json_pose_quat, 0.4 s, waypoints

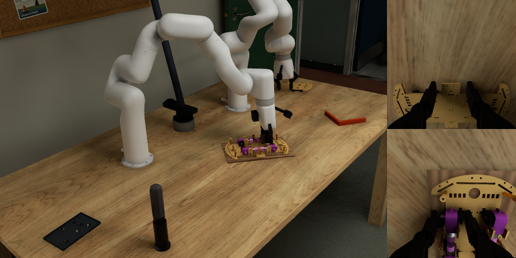R 394 88 41, 3 6 -100, 76 -64 -1, 50. L 145 633 41, 10 3 -99, -95 -30 -10, 54. Camera 1227 -1187 815, -63 64 -44, 73 68 -6
{"right": {"position": [0.394, 0.088, 0.041], "rotation": [0.022, -0.906, -0.421, -0.029], "gripper": 0.050}, "left": {"position": [0.145, 0.633, 0.041], "rotation": [0.040, -0.806, 0.590, -0.031], "gripper": 0.054}}

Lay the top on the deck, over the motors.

{"left": {"position": [0.146, 0.634, 0.034], "rotation": [0.041, -0.806, 0.590, -0.031]}}
